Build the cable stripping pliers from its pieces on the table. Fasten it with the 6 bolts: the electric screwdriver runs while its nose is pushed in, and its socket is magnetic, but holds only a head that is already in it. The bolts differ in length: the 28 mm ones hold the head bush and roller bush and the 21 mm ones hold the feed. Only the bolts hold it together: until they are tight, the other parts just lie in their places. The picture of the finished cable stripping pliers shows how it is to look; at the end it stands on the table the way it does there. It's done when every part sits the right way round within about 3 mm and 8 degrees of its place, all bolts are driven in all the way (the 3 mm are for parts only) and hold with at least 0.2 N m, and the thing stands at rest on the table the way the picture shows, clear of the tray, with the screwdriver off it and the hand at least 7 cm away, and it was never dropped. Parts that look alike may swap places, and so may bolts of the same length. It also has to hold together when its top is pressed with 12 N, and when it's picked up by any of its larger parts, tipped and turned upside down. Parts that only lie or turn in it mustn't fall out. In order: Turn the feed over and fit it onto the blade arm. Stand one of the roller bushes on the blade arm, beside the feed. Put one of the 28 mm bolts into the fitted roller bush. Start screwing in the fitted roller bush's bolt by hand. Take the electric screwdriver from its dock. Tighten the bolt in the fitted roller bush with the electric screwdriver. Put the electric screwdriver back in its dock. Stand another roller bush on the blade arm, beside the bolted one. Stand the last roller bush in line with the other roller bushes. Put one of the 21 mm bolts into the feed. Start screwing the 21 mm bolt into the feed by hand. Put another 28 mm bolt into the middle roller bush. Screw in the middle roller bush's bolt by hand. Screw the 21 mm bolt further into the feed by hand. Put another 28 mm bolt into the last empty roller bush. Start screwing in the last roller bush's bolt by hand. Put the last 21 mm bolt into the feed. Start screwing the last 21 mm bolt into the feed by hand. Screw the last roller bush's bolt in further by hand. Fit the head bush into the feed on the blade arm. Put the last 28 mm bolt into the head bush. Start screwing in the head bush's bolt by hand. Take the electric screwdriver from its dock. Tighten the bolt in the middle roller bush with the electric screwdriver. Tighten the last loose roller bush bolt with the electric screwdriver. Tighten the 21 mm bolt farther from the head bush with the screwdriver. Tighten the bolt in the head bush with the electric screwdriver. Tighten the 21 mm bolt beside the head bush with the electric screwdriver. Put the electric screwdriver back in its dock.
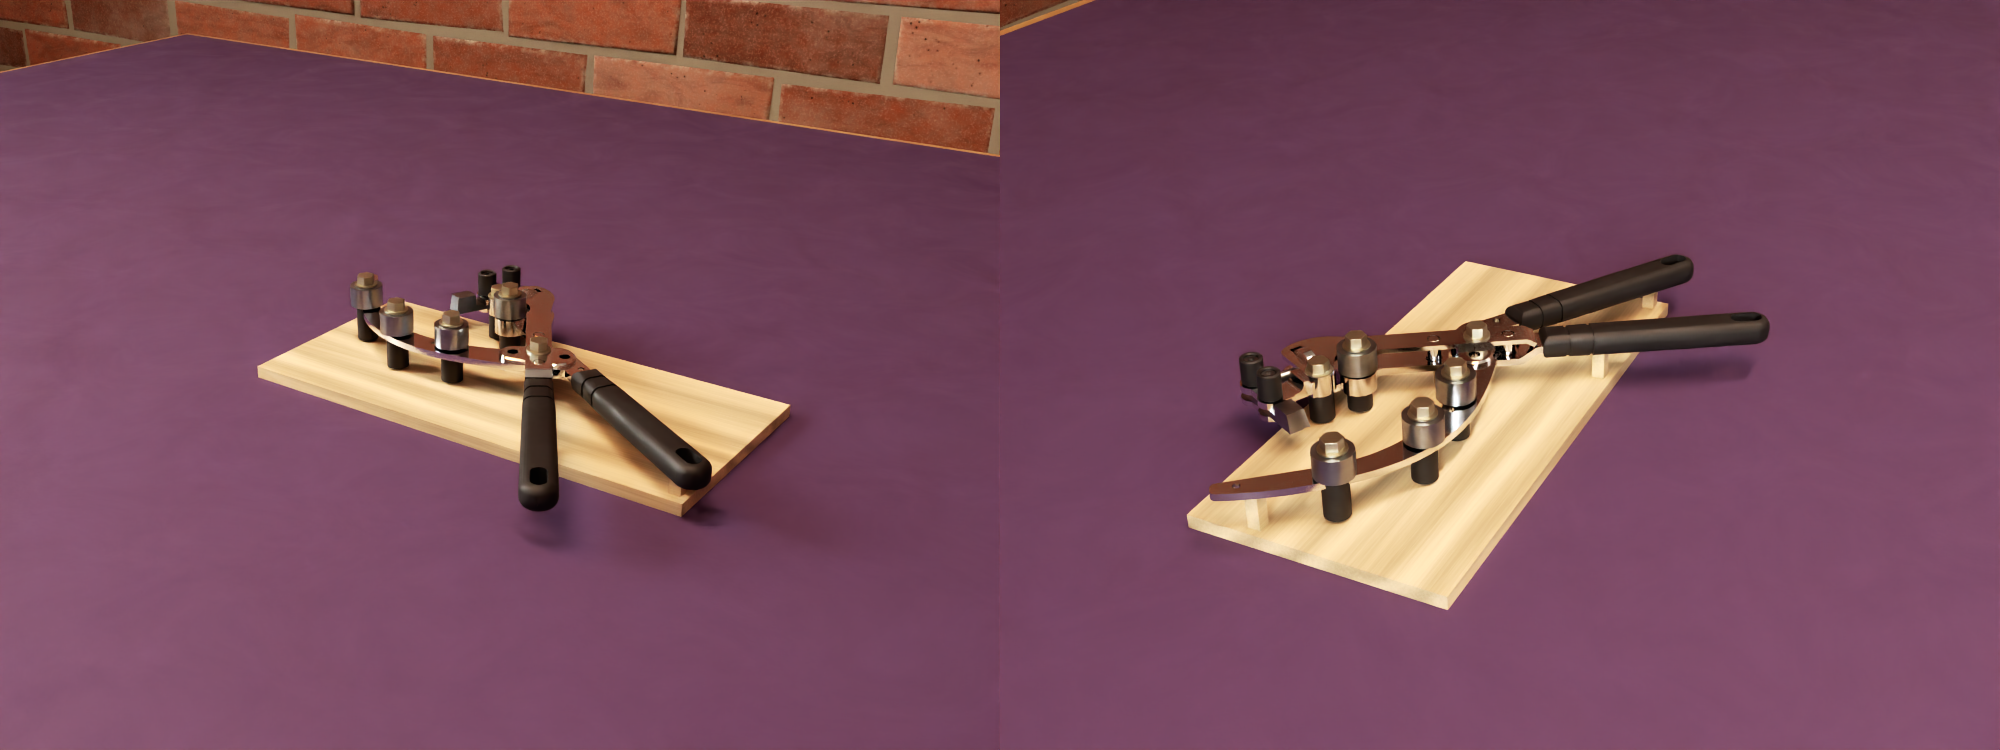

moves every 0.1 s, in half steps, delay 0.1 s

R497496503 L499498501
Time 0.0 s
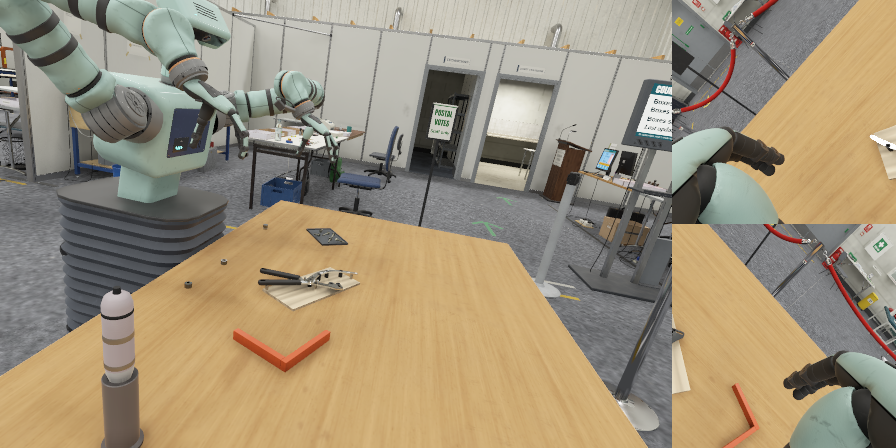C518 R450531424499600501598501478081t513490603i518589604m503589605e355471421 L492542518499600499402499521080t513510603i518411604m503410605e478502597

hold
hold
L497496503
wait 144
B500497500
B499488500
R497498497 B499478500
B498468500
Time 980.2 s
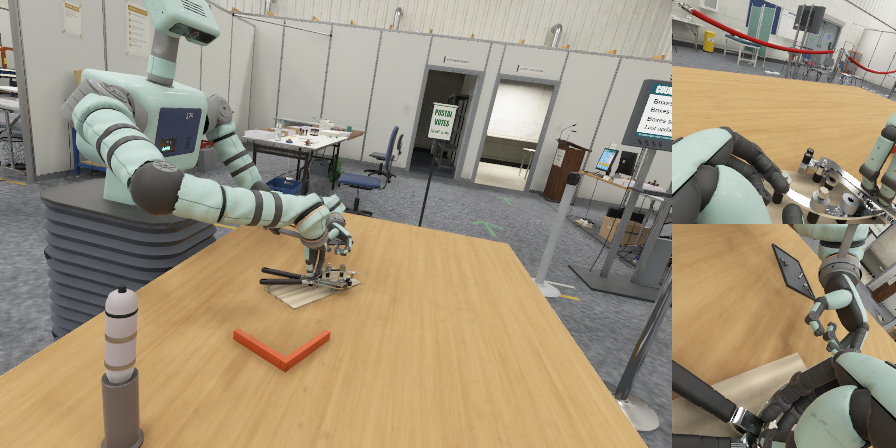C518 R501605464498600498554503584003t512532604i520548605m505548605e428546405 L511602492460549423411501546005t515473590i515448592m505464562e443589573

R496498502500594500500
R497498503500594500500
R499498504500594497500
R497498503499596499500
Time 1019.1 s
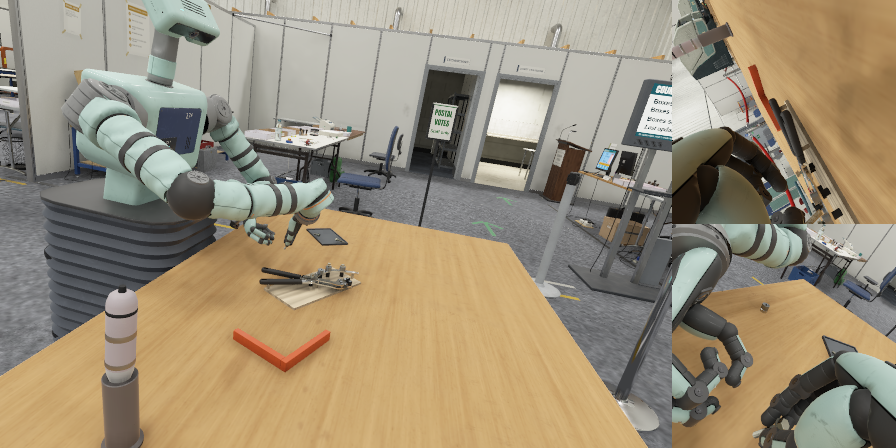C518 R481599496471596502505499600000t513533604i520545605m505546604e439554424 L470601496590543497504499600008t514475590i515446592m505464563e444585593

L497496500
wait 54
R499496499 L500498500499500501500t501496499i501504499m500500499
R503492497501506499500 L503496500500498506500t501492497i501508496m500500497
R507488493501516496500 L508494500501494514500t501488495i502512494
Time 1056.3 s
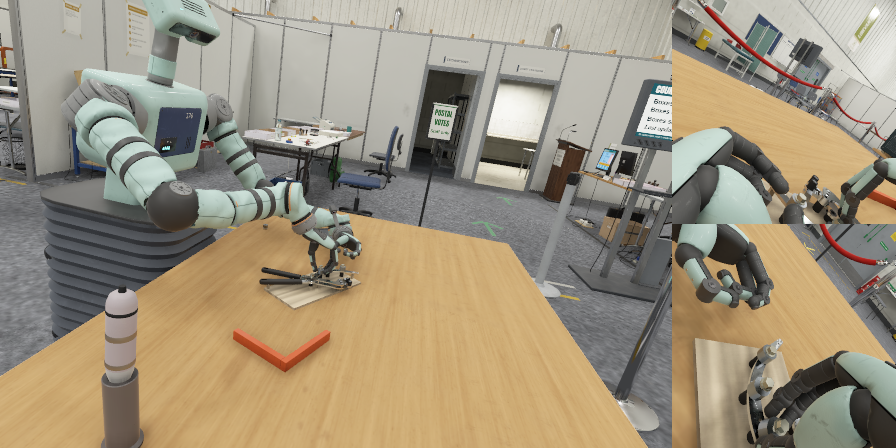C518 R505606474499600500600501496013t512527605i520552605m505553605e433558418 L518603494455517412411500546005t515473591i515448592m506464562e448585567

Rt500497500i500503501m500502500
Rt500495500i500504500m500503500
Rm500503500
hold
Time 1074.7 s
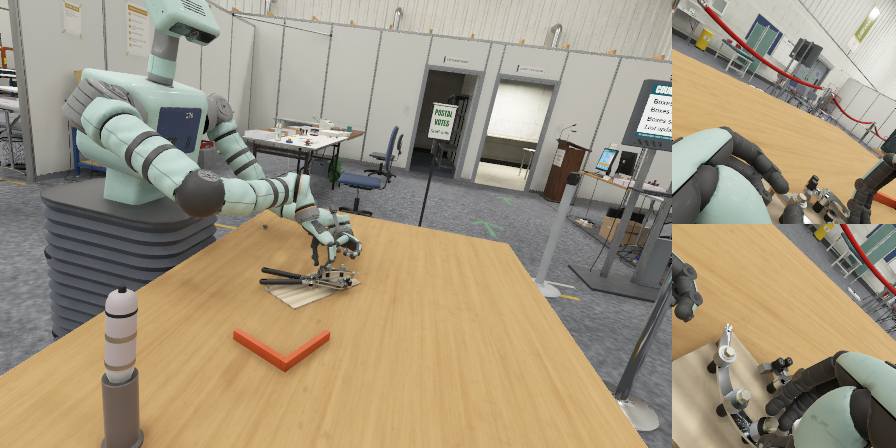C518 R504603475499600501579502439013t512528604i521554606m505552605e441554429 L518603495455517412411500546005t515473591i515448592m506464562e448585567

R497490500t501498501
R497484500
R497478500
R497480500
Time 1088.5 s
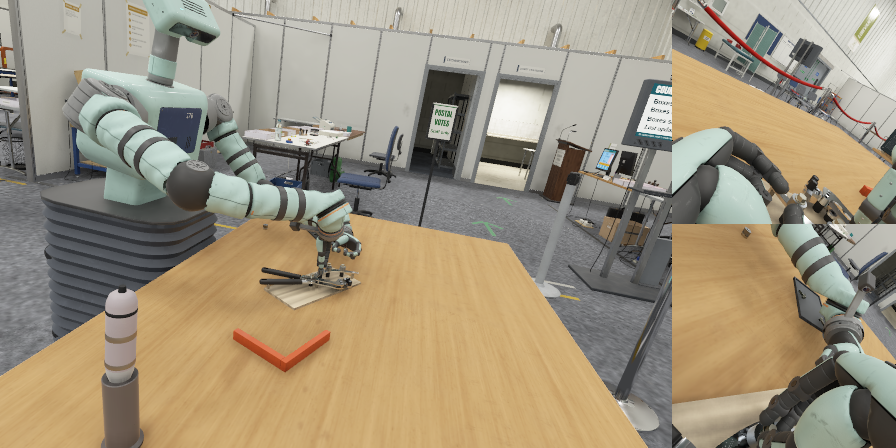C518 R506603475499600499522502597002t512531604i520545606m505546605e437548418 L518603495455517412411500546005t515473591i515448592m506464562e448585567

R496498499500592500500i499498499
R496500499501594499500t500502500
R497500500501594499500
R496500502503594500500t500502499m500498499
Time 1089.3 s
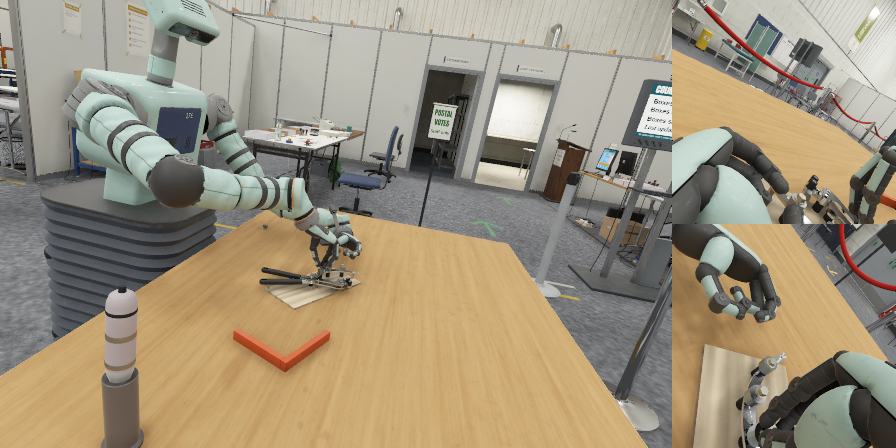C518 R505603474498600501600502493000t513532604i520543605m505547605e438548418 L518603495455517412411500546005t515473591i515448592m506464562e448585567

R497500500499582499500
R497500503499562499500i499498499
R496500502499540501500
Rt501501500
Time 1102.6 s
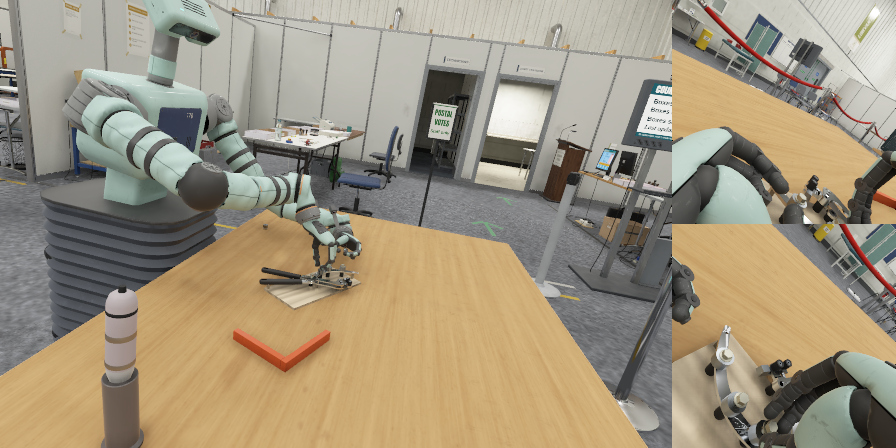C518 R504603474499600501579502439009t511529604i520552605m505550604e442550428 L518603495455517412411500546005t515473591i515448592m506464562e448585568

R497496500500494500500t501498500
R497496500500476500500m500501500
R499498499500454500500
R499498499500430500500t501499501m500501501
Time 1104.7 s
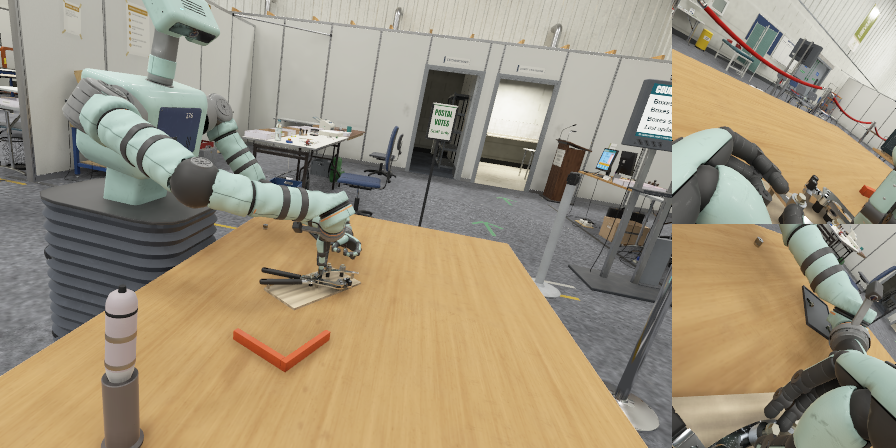C518 R506603475500600499505501600010t512529605i520551606m505550606e441547423 L518603494455517412411500546005t515473591i515448592m506464562e448585567

Rt501505499i499497499m500497499
R497496500500506500500
R497498500500524500500t500505499i500499500m500497499
R497498500500546500500i500499500
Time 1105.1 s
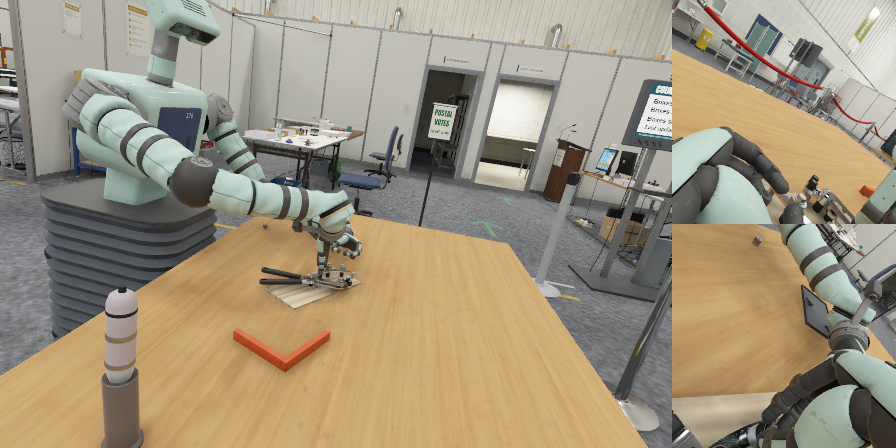C518 R506603475500600499509501600004t513531605i519547605m505548605e440547421 L518603495455517412411500546005t515473591i515448592m506464562e448585567

R497498500499570501500i500498499
R496500499497588500500i500499499
R496500499499594499500t501503499
R494500500501594499500t501502499m500499499
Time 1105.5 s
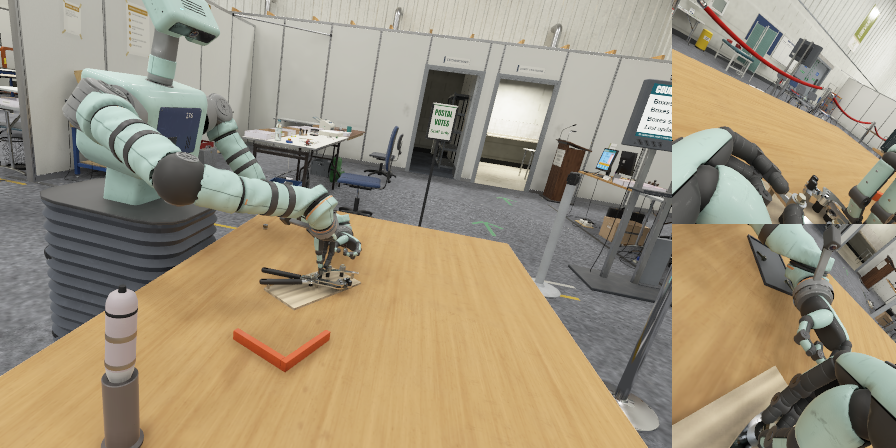C518 R506603474498600498561503579002t512533605i520547605m505547605e436541412 L518603495455517412411500546005t515473591i515448592m506464562e448585567

R496500502503594500500
R497500503501594499500
R499500501499596499500t501503499m500499500
R500500503499596499500t501504499m500498500
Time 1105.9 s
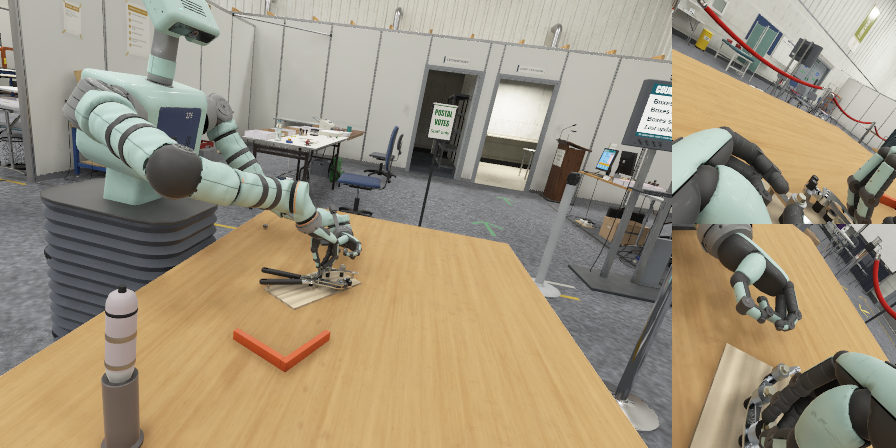C518 R505603474498600500598502519002t512533604i520547605m505547604e437543414 L518603494455517412411500546005t515473591i515448592m506464562e448585567

R500498503499596499500i499498500e532518557
R499498501499590499500m500499500
R499498501499570499500
R499498501497548500500t502503499
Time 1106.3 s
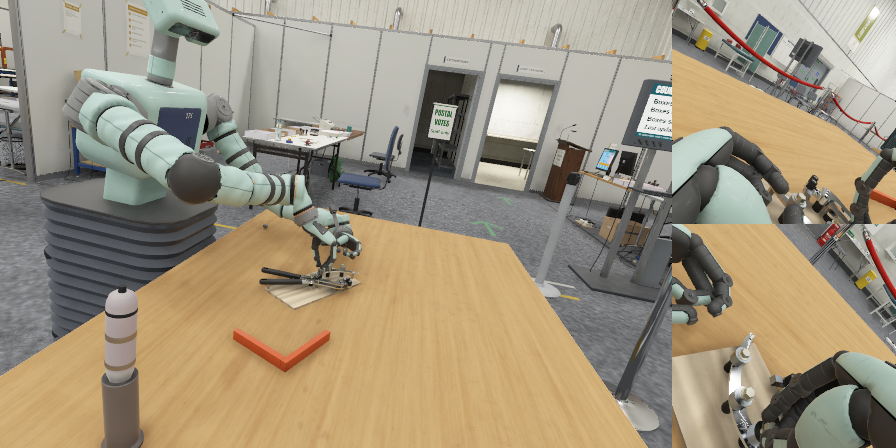C518 R505603474499600502591502458001t511533604i520548605m505545604e441546423 L518603494455517412411500546005t515473591i515448592m506464562e448585567

R497498500499524501500t502502499i500499499
R497498500500508500500
Rt502501500
Rt502503499i499498499
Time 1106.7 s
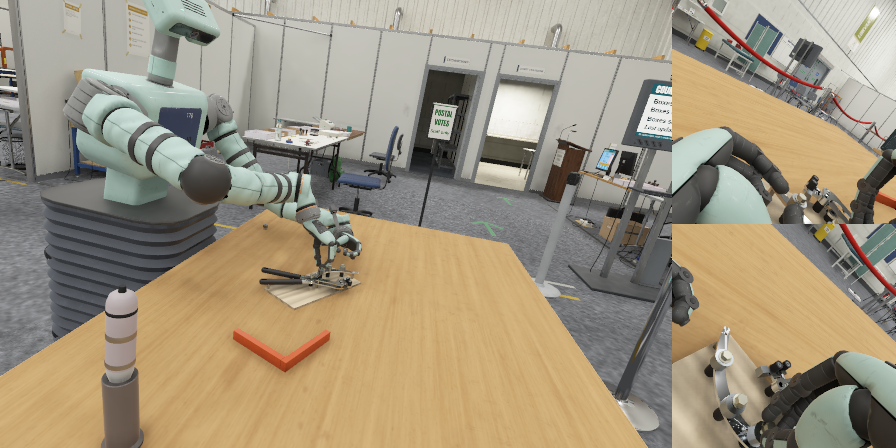C518 R504603474499600502579502439002t511533604i520548605m505546604e444547428 L518603494455517412411500546005t515473591i515448592m506464562e448585568

Rt502504499
R497498500
R496498502
hold
R494498503
hold
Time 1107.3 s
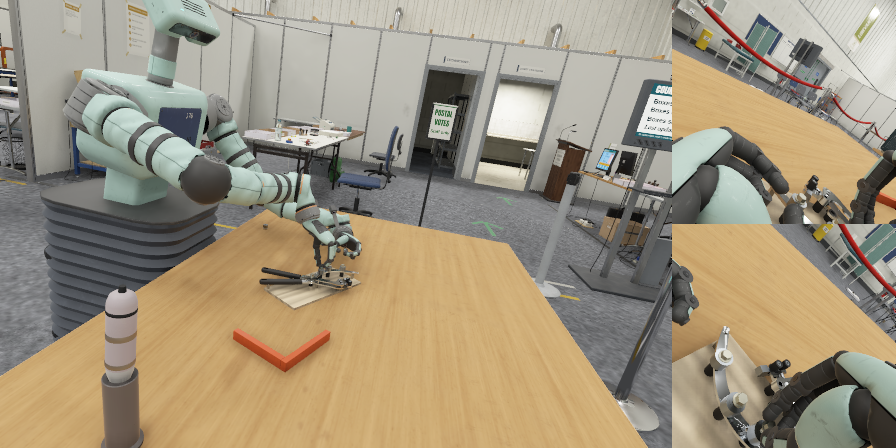C518 R504603474499600501579502439001t512534604i520549605m505546604e444547428 L518603494455517412411500546005t515473591i515448592m506464562e448585568

Rt501502500
Rt500501500i500498500
Rt500499500i500499500
Ri500501500m500501500
Rt500498500i500501500m500502500
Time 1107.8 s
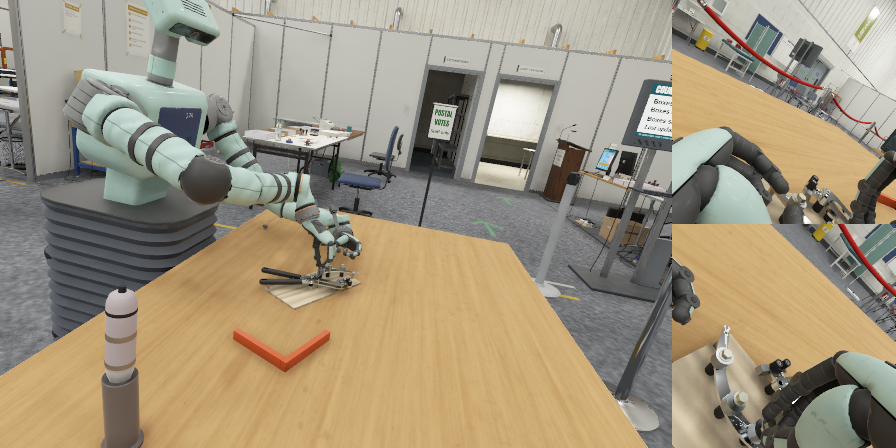C518 R504603474499600501579502439002t512534604i521551606m505546604e444547428 L518603494455517412411500546005t515473591i515448592m506464562e448585568

Rt500497500i500502499m500503500
Rt500496500i500503499m500504500
Ri499503500m500505501
hold
Ri499500500
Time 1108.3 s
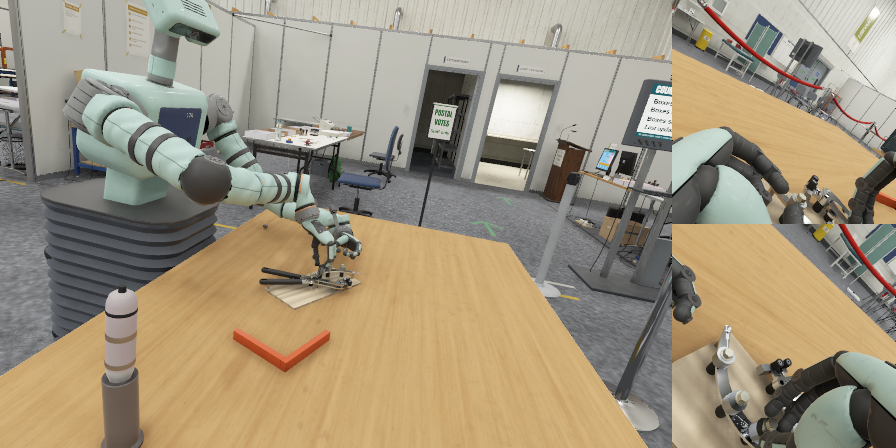C518 R504603475499600502579502439010t511530604i520554605m505550604e444547428 L518603495455517412411500546005t515473591i515448592m506464562e448585568

Rt501498500i500498500
Rt501497501
R497492500
R497486500
R497480500
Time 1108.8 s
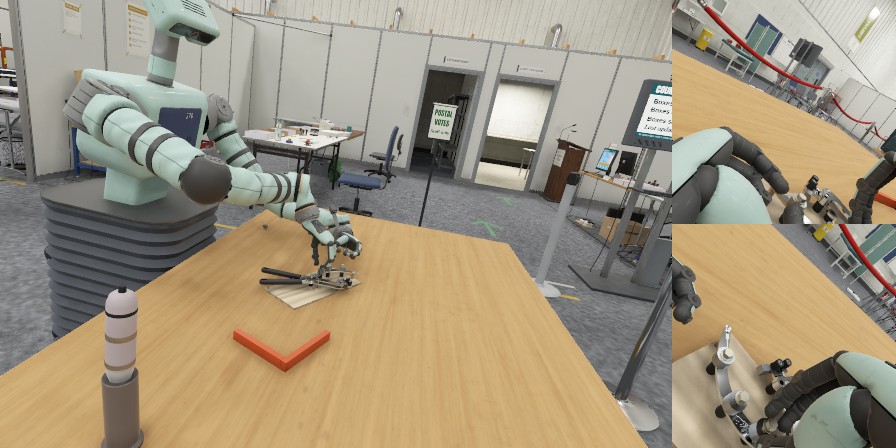C518 R504602475499600502579502439013t512527605i520553606m505552605e444546428 L518603495455517412411500546005t515473591i515448592m506464562e448585568

R497478500m501501500
R499484501
R497490500
hold
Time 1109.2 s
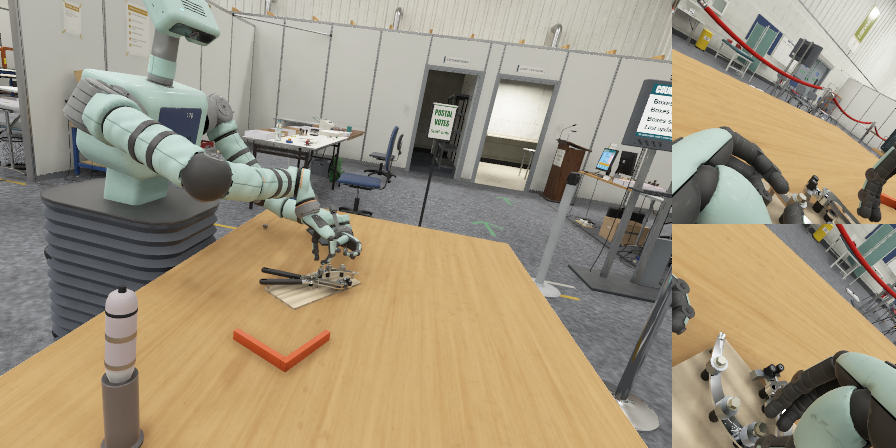C518 R504599475499600502579502439013t512527605i520552605m506552605e444545427 L518603495455517412411500546005t515473591i515448592m506464562e448585568

hold
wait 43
R501496499
R503496497
R501498499
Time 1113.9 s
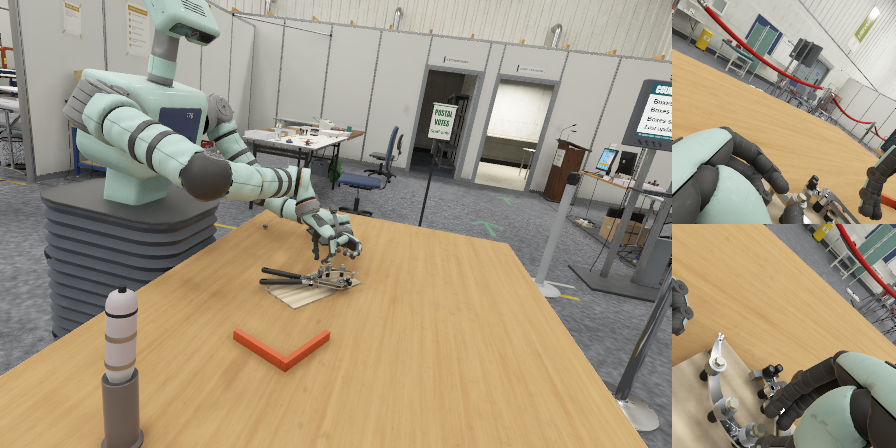C518 R504599474499600502579502439013t512526605i520552605m506553605e444545427 L518603495455517412411500546005t515473591i515448592m506464562e448585568

R500498497500496500500
R499498499500480500500
R499496499500460500500e488494472
R497496500500434500500
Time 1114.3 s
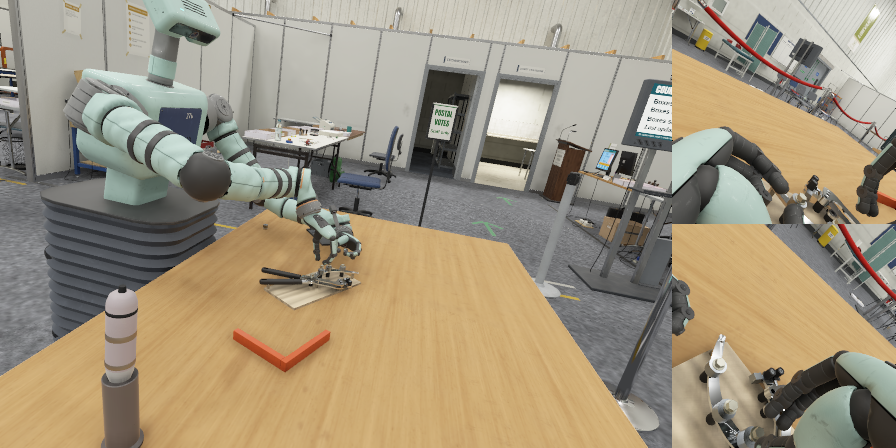C518 R505599474499600501585502448013t512526605i520552605m506553605e442544424 L518603495455517412411500546005t515473591i515448592m506464562e448585568

R497498500500414500500
R497498500500406500500
R499496499503404500500
R499496499503404500500
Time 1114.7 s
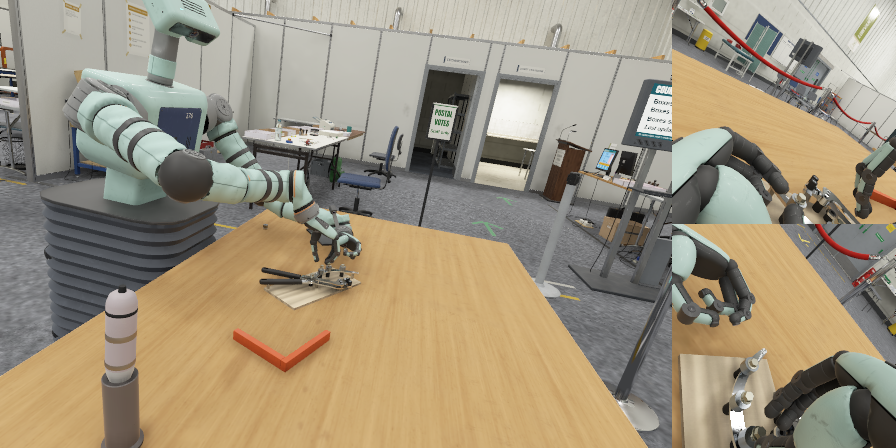C518 R505599474498600499599502510013t512526605i520552605m506553605e436542413 L518603494455517412411500546005t515473591i515448592m506464562e448585567

R500496500503406500500
R499496501503406500500
R500496500501406499500
R500494500501406499500
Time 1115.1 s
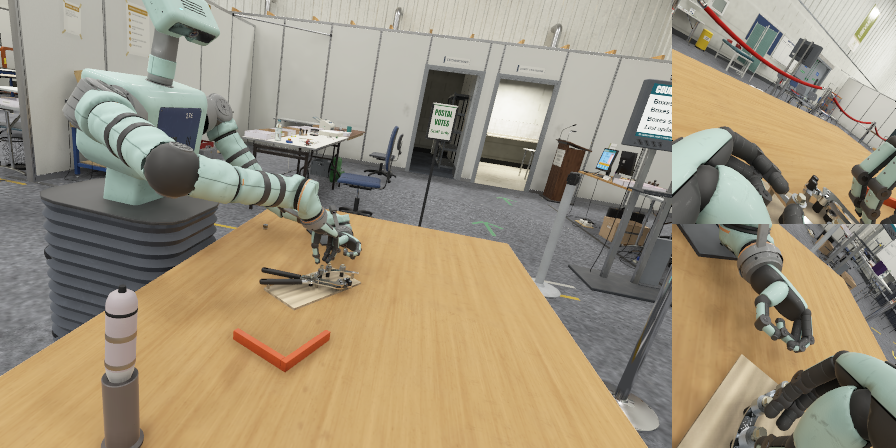C518 R506599474498600498568503573013t512526605i520552605m506553605e436541412 L518603494455517412411500546005t515473591i515448592m506464562e448585567

R499496501501408501500
R497496503501426501500
R497496503501446501500
R497500503500470500500
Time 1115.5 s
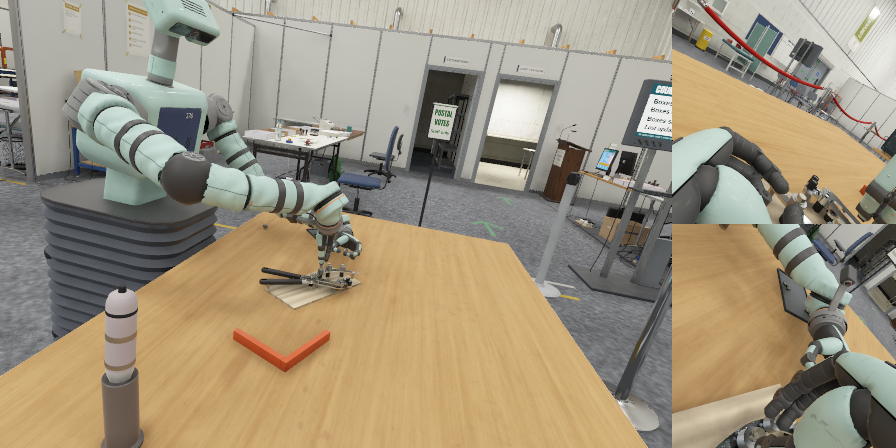C518 R506599475499600499513501599013t512527605i520552605m506553605e441545421 L518603494455517412411500546005t515473591i515448592m506464562e448585567

R497504500
R497510497
R499514499
R499512501
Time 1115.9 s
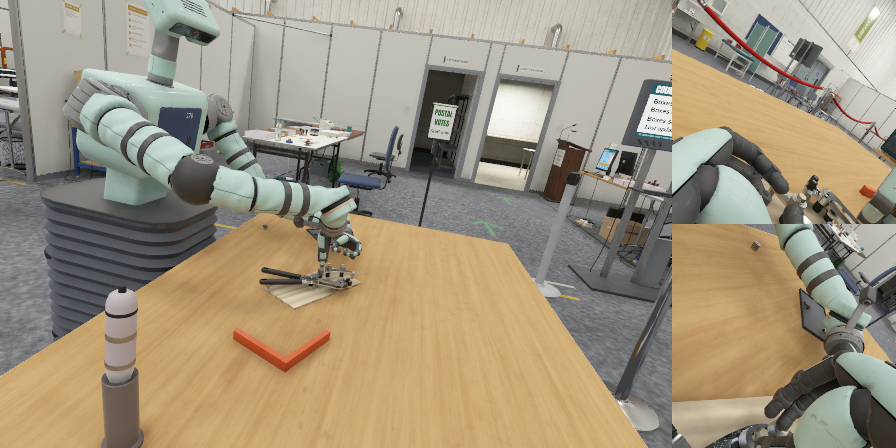C518 R506601475500600499505501600013t512527605i520552605m506553605e441547423 L518603494455517412411500546005t515473591i515448592m506464562e448585568

R499506501
R497500500
hold
hold
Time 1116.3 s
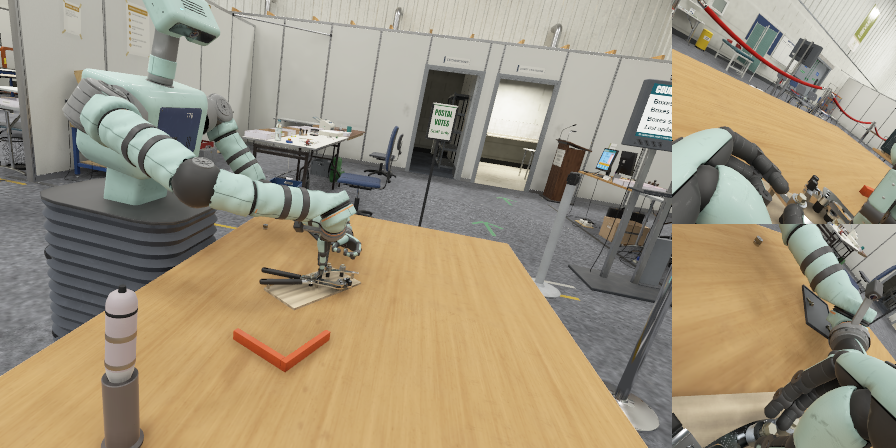C518 R506603475500600499505501600013t512527605i520552605m506553605e441547423 L518603494455517412411500546005t515473591i515448592m506464562e448585568

Rt500504500i500497500m500498500
Rt500505500i500495500m500495500
Ri500495500
Rt500503499i500498499m500499500
R497496500500504500500t501505498i500498499m499500499
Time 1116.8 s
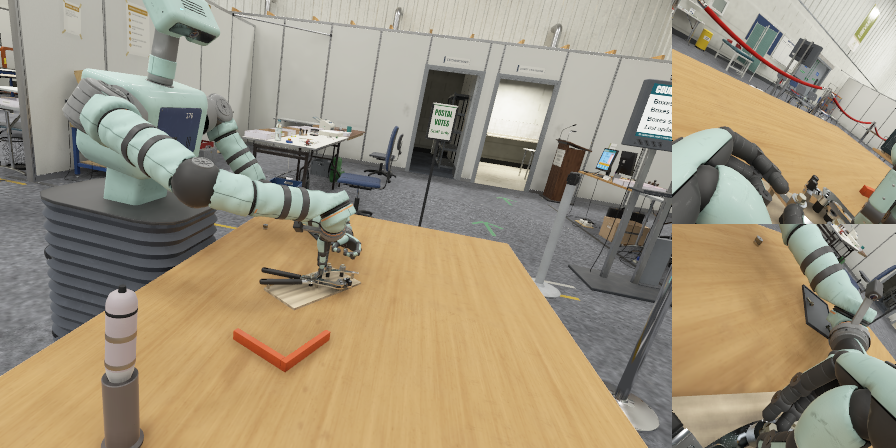C518 R506603475500600499505501600006t512530605i520548606m506548605e441547423 L518603494455517412411500546005t515473591i515448592m506464562e448585568

R497498500500520500500
R496498502500542500500t501505499i500498500m500499500
R494496500500566500500e477484454
R494498500500584500500
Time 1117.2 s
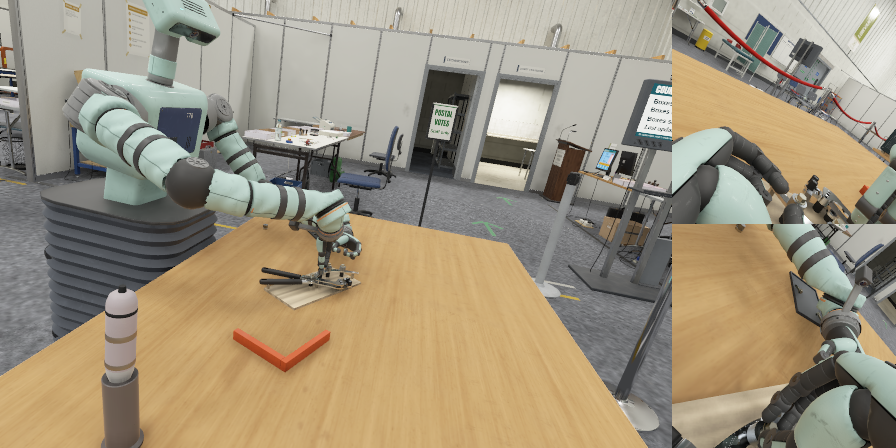C518 R506603475499600498528502596004t512532604i520547605m505549605e437545416 L518603494455517412411500546005t515473591i515448592m506464562e448585567

R496498502500592500500m500498499
R496498502500594500500
R496498502500592500500
R497500503500594497500m500498500
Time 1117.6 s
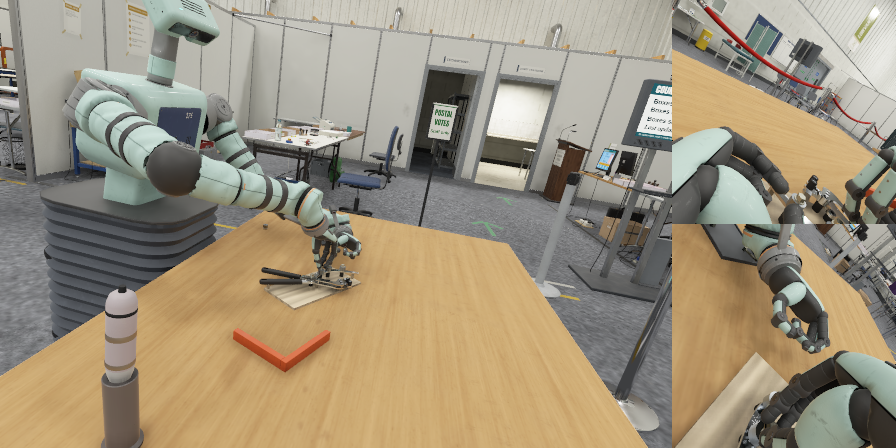C518 R505603474497600499583503555002t512533604i520546605m506549605e436539411 L518603495455517412411500546005t515473591i515448592m506464562e448585567

R499500501500596497500
R499500501499596499500
R499500501497594500500
R499500501497592500500
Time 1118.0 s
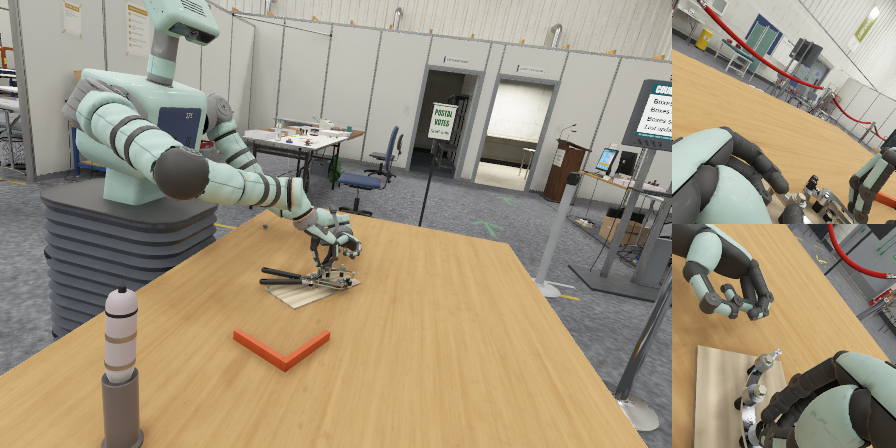C518 R505603474498600502599502486002t513533604i520547605m506549605e440544419 L518603494455517412411500546005t515473591i515448592m506464562e448585567

R499500501497576500500t500503499i499498499
R497500500497554500500
R497500500497528500500
hold
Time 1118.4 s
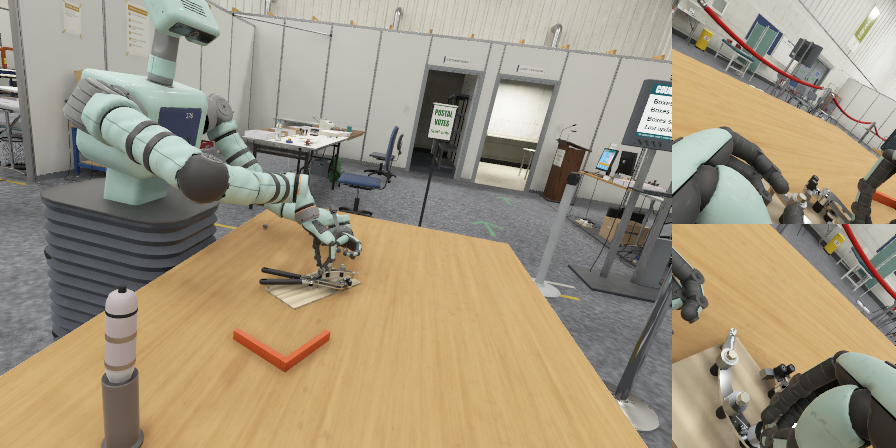C518 R504603474500600502580501440001t511534604i520546605m505548605e444546428 L518603495455517412411500546005t515473591i515448592m506464562e448585567

R497500497499502501500
hold
hold
hold
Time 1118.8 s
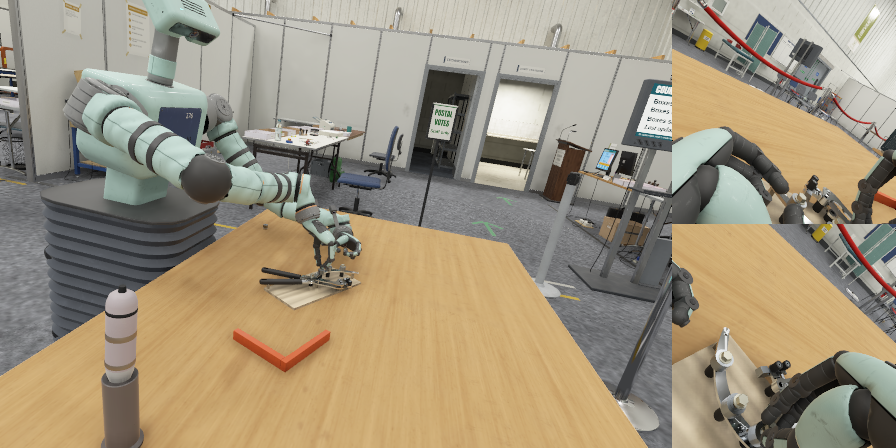C518 R504603474500600501579501439001t511534604i520546605m505548605e444546428 L518603495455517412411500546005t515473591i515448592m506464562e448585567

hold
Rt502500500i500501500m500501500
Rt501496500i500504500m500503500
Rt501493500i500505500m500504500
Ri500505501m500504501
Ri500504501
R497496500500494500500i500502500
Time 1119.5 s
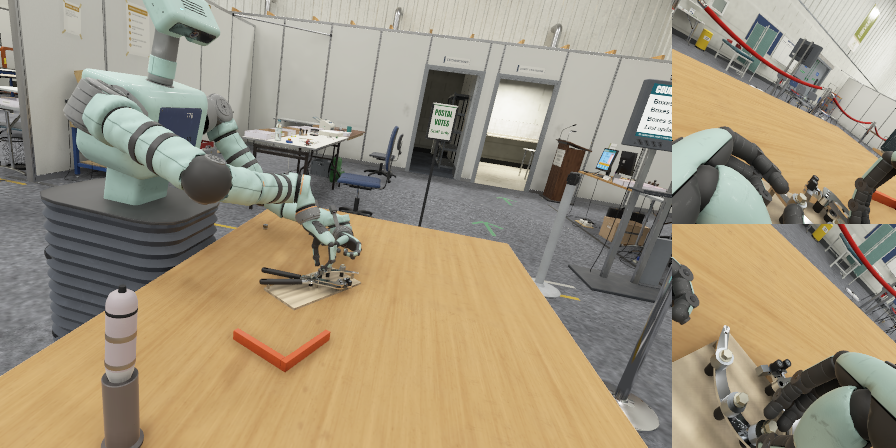C518 R504603474499600501579501439013t512527604i520552606m505552605e444546428 L518603494455517412411500546005t515473591i515448592m506464562e448585567

R497496500500478500500
R497496500500456500500i500499500
R497498500500432500500e480488454
R499496499500414500500
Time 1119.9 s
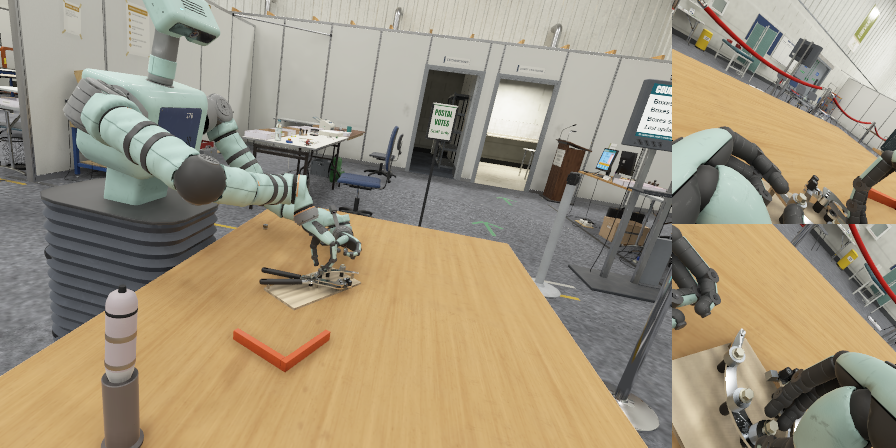C518 R504603474499600501592502460013t512527604i520553605m505552605e442546424 L518603495455517412411500546005t515473591i515448592m506464562e448585567

R499496499501406501500
R499496499501404501500
R499496499503404500500
R499496499503406500500
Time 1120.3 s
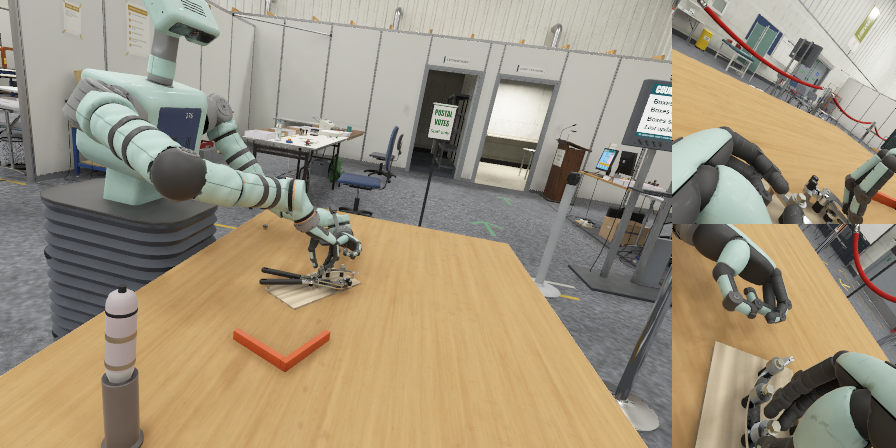C518 R505603474497600499592503538013t512527604i520552606m505553606e436541412 L518603494455517412411500546005t515473591i515448592m506464562e448585568

R500494497501408499500m500499500
R501494499501410499500
R503494500503408500500
R500496503501410501500
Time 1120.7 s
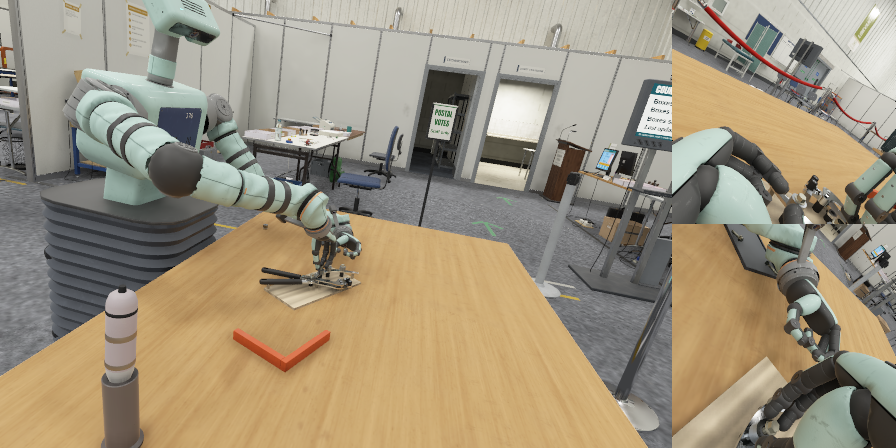C518 R506603474499600498546502589013t512527604i520552606m505552606e437542414 L518603494455517412411500546005t515473591i515448592m506464562e448585568

R497496503503426500500
R497496503501446501500
R499496501500472500500
hold
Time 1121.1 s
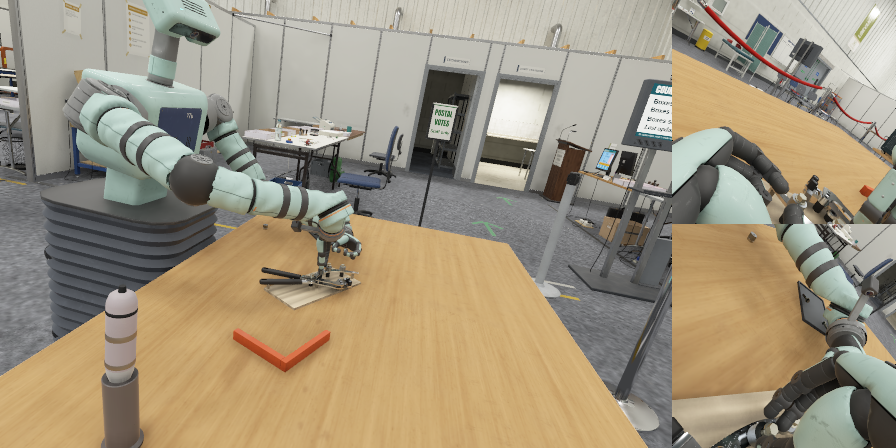C518 R506603475499600499506501600013t512527604i520552606m505552605e441546422 L518603494455517412411500546005t515473591i515448592m506464562e448585568

R497496500500498500500
Rt500501501i500496500m500497500
Rt500503501i500495500m500495500
Rt500504501
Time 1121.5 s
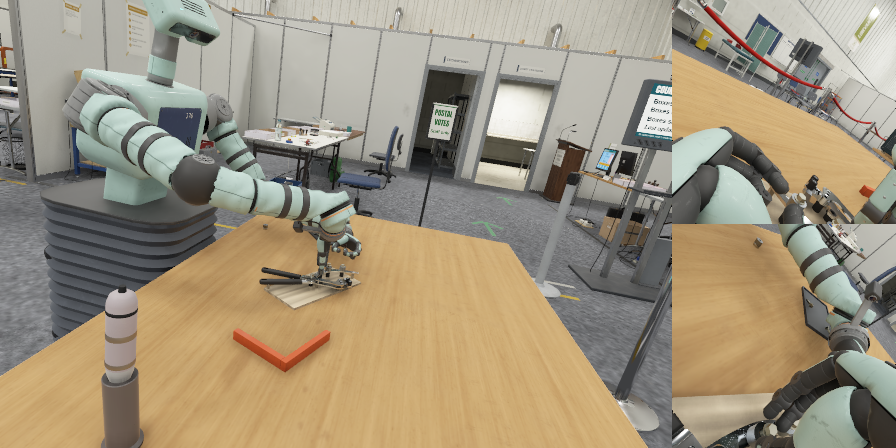C518 R506603475500600499504501600010t512527605i520549606m505550606e441546423 L518603494455517412411500546005t515473591i515448592m506464562e448585568

Rt500502499m500498499
R497498500499504499500t501505498i499497499m500497499
R497498500499522499500t500502500i500499500m500499500
R497498500500542500500t500501500
